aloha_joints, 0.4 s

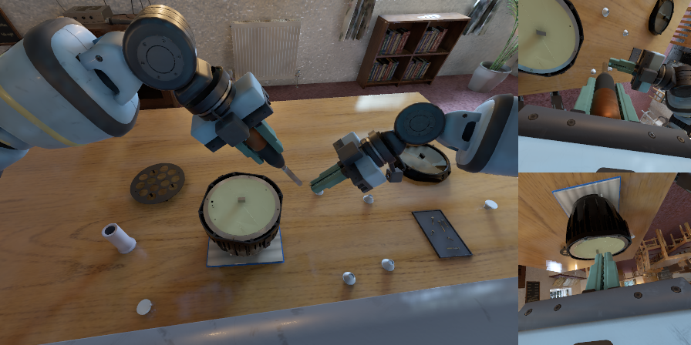R joints 110 63 -102 114 123 -48 123, 428 -171 241, -1 72 -70, -100 -1 0, 2. L joints 105 22 -71 106 95 -73 84, 427 -57 358, 1 -57 -82, 0 -82 57, 30. Torso joints 466. Base. Camera 152 -9 621, 65 -8 -75, -12 -99 0
[1.836, 0.380, -1.243, 1.843, 1.652, -1.271, 1.463, 0.27, 1.916, 1.108, -1.776, 1.997, 2.154, -0.835, 2.151, 0.02, 0.466, 0.000, 0.000, 0.000]

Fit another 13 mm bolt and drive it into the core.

[1.836, 0.381, -1.242, 1.844, 1.653, -1.271, 1.463, 0.00, 1.917, 1.101, -1.777, 2.003, 2.142, -0.823, 2.169, 0.00, 0.466, 0.000, 0.000, 0.000]
